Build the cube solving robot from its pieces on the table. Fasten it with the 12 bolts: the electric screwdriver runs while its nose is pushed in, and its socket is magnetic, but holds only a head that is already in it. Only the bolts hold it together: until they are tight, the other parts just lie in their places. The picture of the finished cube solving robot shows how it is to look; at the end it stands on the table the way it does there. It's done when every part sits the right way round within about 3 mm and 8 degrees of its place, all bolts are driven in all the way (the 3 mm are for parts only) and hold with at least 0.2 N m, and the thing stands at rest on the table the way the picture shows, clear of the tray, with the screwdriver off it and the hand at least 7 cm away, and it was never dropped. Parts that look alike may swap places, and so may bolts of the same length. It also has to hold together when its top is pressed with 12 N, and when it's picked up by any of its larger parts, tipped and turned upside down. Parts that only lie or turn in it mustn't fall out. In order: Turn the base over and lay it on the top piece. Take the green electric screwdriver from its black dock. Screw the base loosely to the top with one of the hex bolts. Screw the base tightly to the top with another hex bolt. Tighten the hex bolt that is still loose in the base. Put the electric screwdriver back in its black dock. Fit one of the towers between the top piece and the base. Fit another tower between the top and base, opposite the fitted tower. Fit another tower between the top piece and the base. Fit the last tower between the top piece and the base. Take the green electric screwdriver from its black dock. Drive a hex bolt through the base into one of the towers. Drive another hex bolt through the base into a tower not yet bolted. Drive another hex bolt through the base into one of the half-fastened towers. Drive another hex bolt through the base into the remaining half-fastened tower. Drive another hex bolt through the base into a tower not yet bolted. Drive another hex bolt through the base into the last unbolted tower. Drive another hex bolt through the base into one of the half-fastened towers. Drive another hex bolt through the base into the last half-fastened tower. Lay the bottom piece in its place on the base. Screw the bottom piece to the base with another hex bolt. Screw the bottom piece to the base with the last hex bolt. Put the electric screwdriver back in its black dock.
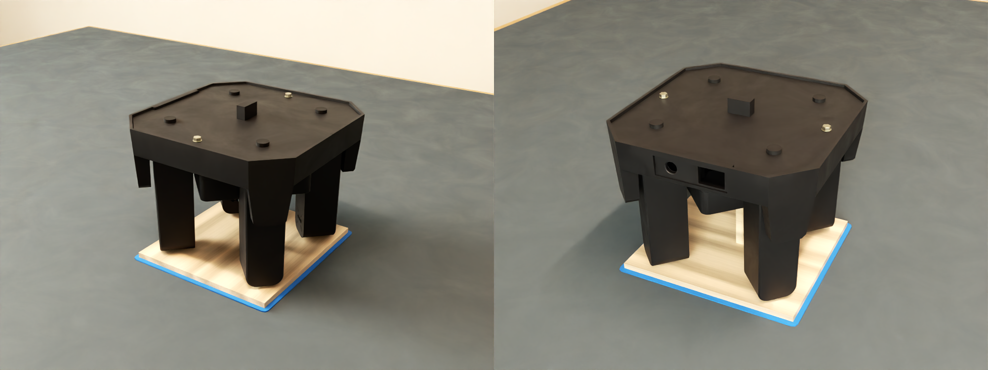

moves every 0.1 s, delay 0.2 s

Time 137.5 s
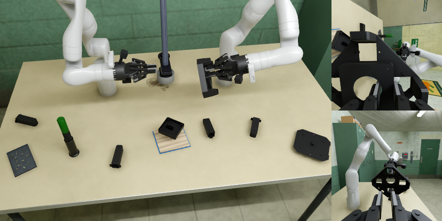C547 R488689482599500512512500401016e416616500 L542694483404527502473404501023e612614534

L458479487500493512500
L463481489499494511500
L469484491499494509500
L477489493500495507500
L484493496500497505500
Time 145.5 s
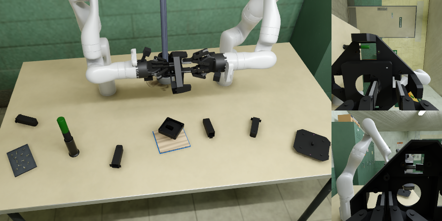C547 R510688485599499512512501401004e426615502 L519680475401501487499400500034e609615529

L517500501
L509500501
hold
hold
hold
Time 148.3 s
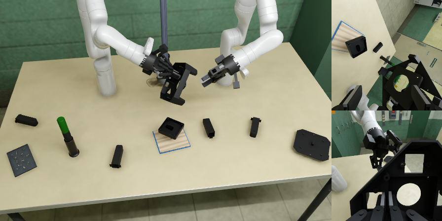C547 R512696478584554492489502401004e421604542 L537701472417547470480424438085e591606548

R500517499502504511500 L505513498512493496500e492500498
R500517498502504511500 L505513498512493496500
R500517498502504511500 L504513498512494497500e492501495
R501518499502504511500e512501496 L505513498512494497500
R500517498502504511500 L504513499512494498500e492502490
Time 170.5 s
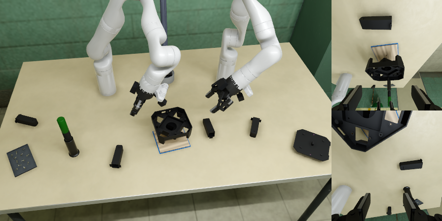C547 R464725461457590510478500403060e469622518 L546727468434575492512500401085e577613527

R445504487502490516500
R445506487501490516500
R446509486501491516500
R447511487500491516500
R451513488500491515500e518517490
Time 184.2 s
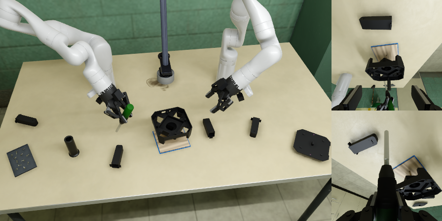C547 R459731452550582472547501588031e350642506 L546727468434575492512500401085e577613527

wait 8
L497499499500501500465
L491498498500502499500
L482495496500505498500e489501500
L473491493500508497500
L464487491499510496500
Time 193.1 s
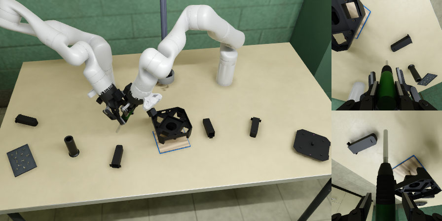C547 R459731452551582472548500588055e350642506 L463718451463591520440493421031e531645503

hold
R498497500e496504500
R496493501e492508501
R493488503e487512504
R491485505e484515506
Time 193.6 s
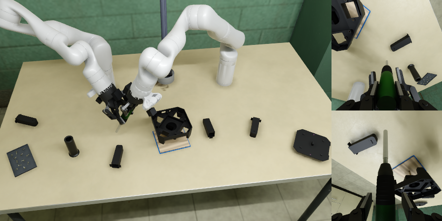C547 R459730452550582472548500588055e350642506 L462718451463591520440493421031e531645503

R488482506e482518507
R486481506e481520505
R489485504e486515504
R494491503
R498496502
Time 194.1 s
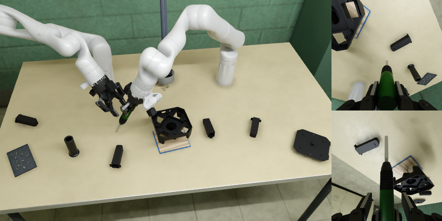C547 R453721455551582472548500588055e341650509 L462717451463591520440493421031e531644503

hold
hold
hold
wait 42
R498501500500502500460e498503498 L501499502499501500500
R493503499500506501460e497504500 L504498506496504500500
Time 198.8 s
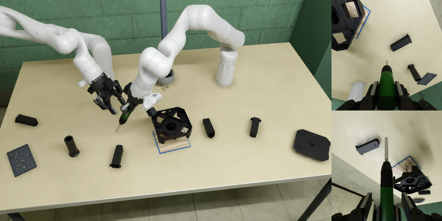C547 R452719456551582472548500588055e339652510 L462718451463591520440493421031e531644503

R486505498501511502460e498498507 L506496512492508501500
R477507496502517503468 L508494520488513502500
R471508494503522503500 L511494526485517502500
R468510494504525503500e523455540 L512493529484519503500
R467511495504527503500e539443546 L513492530483519504500e531463538
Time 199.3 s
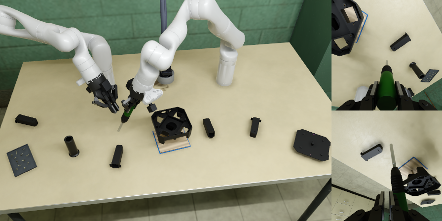C547 R446721455544583466561500579009e339650514 L465717456464592514431484429031e533635512

R465511495504528503500e546446540 L513492530484519506500
R461511494504530503500 L512493531484520507500e540471530
R459512493505531502500e546464517 L511495529485519507500e542476523
R456514493506533502500 L508498524488516506500
R453514493506535501500 L505501517491512505500
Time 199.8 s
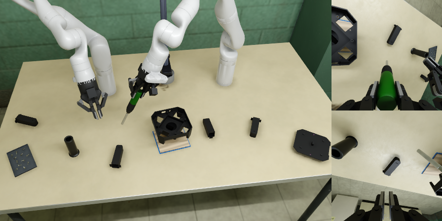C547 R427727451519588457592500539009e358625533 L471714472458591499414460466031e549616532

R452513494507536500500 L502503509495507503500
R454513495507536499500 L499503504
R455513495506535499500
R456513495506535498500
R454514495506536497500 L500499500500500501500
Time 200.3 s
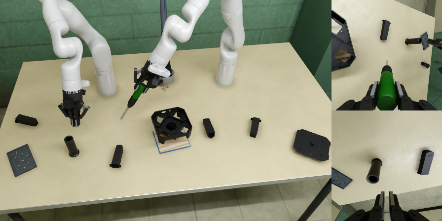C547 R403735447492593465597499476009e375616530 L473715480452587494413451489031e558612538

R451516494506538496500 L500499500
R451517495505538496500
R453517495504538495500
R454516494503537494500
R455516494502536494500
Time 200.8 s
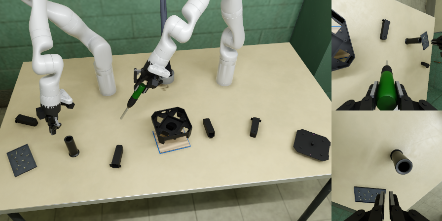C547 R377743444481597486559500420009e372621517 L472715480451587494414451489031e558612538

R456515494501535494500
R457514494501534494500
R454513494500536494500
R453514493499537494500
R456514493498534494500
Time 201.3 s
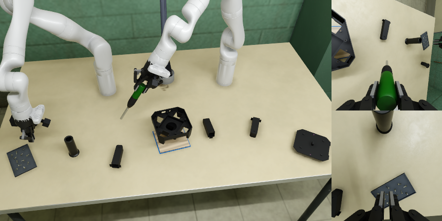C547 R354751441489599501496500400009e361631508 L472715480451587494414451489031e558612538

R463513493497529495500
R474509495498521497500
R484505498498513499500
R493502499499506500500
hold
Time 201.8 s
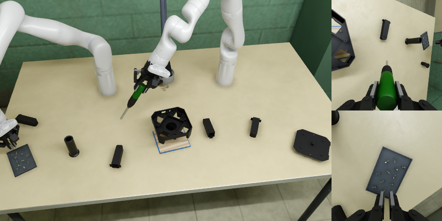C547 R333758437500600502442501418009e351643504 L472715480451587494414451489031e558612538

hold
hold
hold
hold
hold
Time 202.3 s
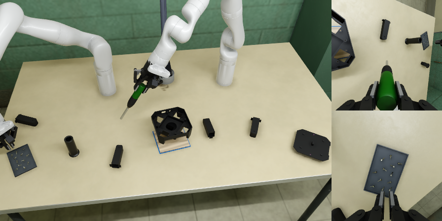C547 R331758437500600501438501422009e350643504 L472715480451587494414451489031e558612537

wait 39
R500500499500501500500
R501501499500505501500
R502502498501510501500
R503502498503518502500e513497485
R503502496504525503500
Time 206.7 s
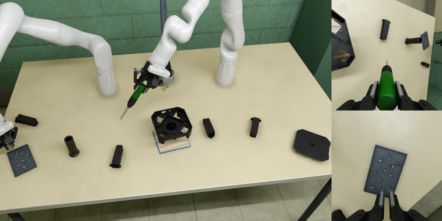C547 R332759436500600501434500425009e351643504 L472715480451587494414451489031e558612537

R505503494505530503500e527497470
R504503495506533503500e533499463
R505503494506534503500e533504461
R503503495506534502500e527510465
R504505495506533501500
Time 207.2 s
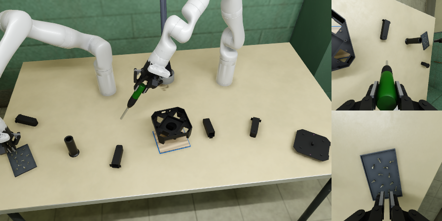C547 R334760434498599510405501468009e362642491 L472715480451587494414451489031e558612538

R504504494506532500500
R505504494506531499500
R505504495506531499500
R505505495506532498500
R504504494505532497500
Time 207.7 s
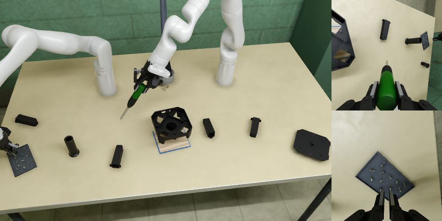C547 R336762431507598520404501528009e369651477 L472715480451587494414451489031e558612538

R503505495505531496500
R504504495504531496500
R504507495503529496500
R503510495502524496500
R503514497502518496500
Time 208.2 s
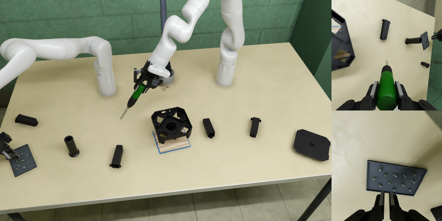C547 R339764428524595520436501577009e364662472 L472715480451587494414451489031e558612538

R502515498501511498500
R499514499500506499500
R500511500
R499506501500500500500
R500502500
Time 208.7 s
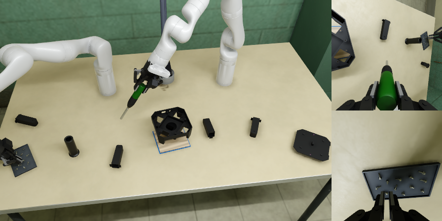C547 R340771426533593515457501590009e360668472 L472715480451587494414451489031e558612537

hold
hold
hold
hold
hold
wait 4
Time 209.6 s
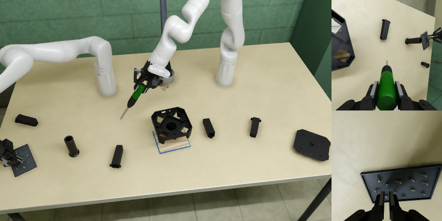C547 R339772426533593515456501590009e359669471 L472715480451587494414451489031e558612537

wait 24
R500501500
R500503500
R500505500500499500500
R500505501
R500504500
R500504500
R501504500
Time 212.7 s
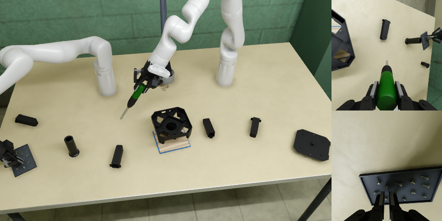C547 R339774427532593515455501590009e359670471 L472715480451587494414451489031e558612537

R501503500
R500502500
R499502500
R500502500
hold
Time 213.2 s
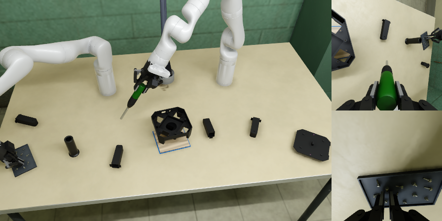C547 R340776427532593515456501590009e359671471 L472715480451587494414451489031e558612537

R500500499
R500500499
hold
R500501500500499500492
R500500500
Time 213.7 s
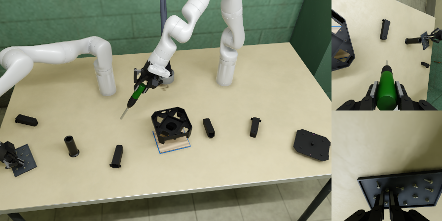C547 R340776426532593515456501590009e359671471 L472715480451587494414451489031e558612537

hold
hold
hold
hold
hold
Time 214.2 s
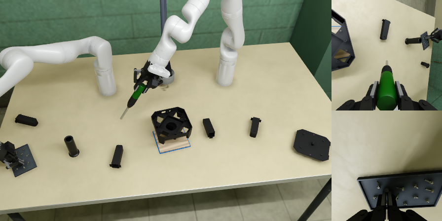C547 R340776426532593515455501589002e359671471 L472715480451587494414451489031e558612537

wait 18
R500497500
R500493500
R501485501500499501500
R503477502499496502500
R510469505498489504500
R517464508496481506500
R523466511494476508500
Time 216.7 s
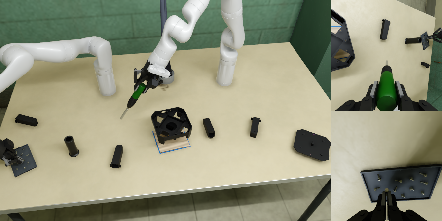C547 R340771427531594516453501588002e361666472 L472715480451587494414451489031e558612537

R526470514493475508500
R529474515493474507500
R532475515491472507500
R536477515490471507500
R539479517489471506500
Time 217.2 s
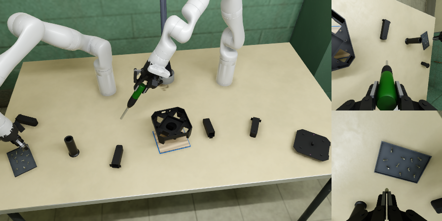C547 R352754433512598513421502561002e378638482 L472715480451587494414451489031e558612537

R541480519488470504500
R540484520488471502500
R539489518489473501500
R537493517490474500500
R534495515490476498500e499488538
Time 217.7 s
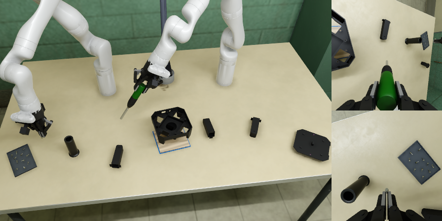C547 R373743443500600495400501510002e394616506 L472715480451587494414451489031e558612537

R532499515491478497500e489493535
R531500514491479497500e485496532
R531501513492479496500e481499528
R530503513492479495500e475503524
R531506513492479494500
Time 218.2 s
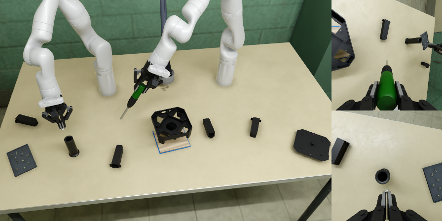C547 R391742452508597479406500466002e393610526 L472715480451587494414451489031e558612537

R532508514492478493500
R534511515493477492500
R535512516493476491500
R536516517493474490500
R537520518493471489500
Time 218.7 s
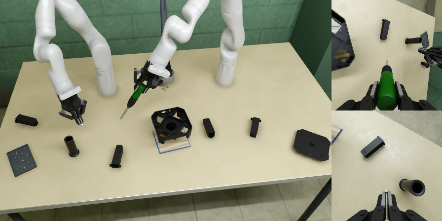C547 R408745460527592472428500431002e379613535 L472715480451587494414451489031e558612537

R539526519494468487500
R540531519495466486500
R537533518497468487500
R530531516499471489500
R521524512500478491500
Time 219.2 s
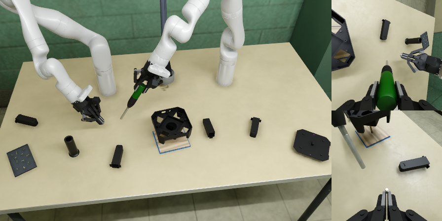C547 R428757470558580486476500403002e346638525 L472715480451587494414451489031e558612538

R513517507500486494500
R507509503500493497500
R503503501
hold
R499500500500500501500
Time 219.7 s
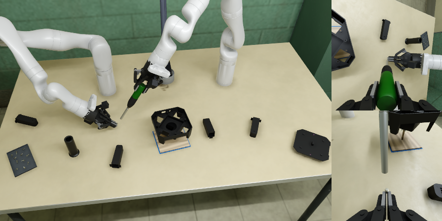C547 R438768476571570508511500401002e334663508 L472715480451587494414451489031e558612538

hold
hold
hold
hold
hold
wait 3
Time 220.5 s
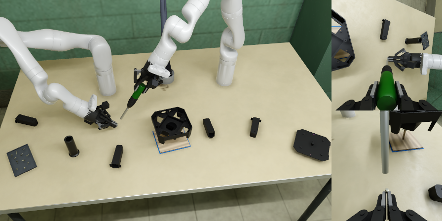C547 R438769476570571508512500401002e334662507 L472715480451587494414451489031e558612537

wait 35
L500500499
L498501498
L497503498
L496505499
L495507500
L495508500
L496507500
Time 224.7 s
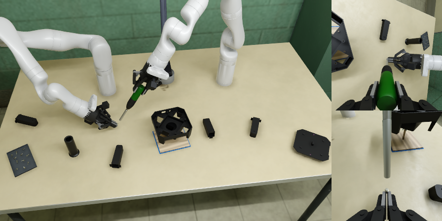C547 R438769476570571508512500401002e334662507 L471717479451587494414451489031e557612536

L496505499
L497504499
L497503500
L498502500
R500499500 L499502500
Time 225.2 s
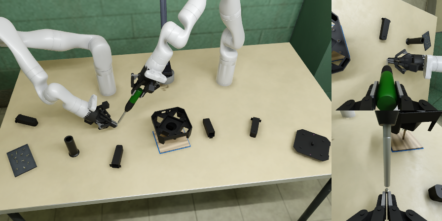C547 R438769476570571508512500401002e334662507 L469721478451587494414451489031e555614534

hold
L499500499
L499500499
L499501500
hold
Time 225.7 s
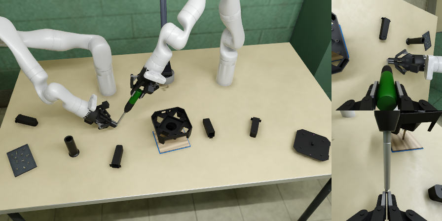C547 R438768476570571508512500401002e334662508 L468722478451587494414451489031e554614533

hold
L499500500
hold
L499501500
hold
hold
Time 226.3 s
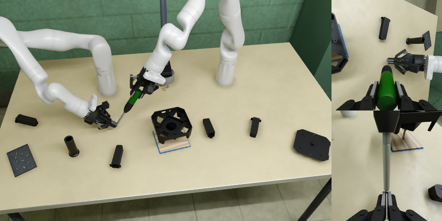C547 R438769476570571508511500401002e334662507 L468722478451587494414451489031e554614533

hold
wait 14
R500499500500500503500 L499500500
R500498500499500507500
R500497500499500510500
R499497500499500512500 L498500500
